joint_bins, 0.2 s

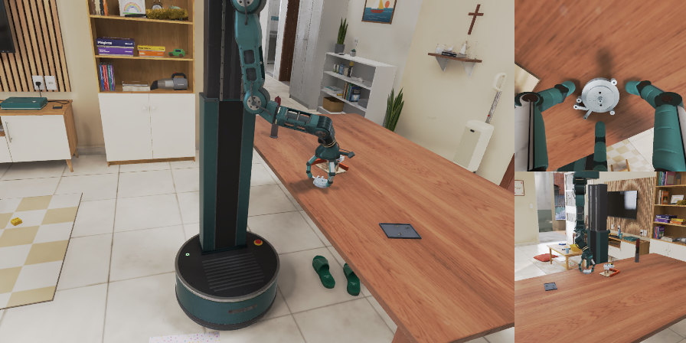R joints -57 3 80 36 -63 114, 219 325 33, 0 0 -100, 39 -92 0, 87, tips 0 -52 152, 45 26 153, -45 26 152. Torso joints 794. Base. Camera 1243 -393 627, -83 34 -44, 34 94 8

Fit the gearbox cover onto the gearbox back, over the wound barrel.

128 130 115 132 137 120 150 128 128 128 128 128 128 128 128 128 128 128 128 128
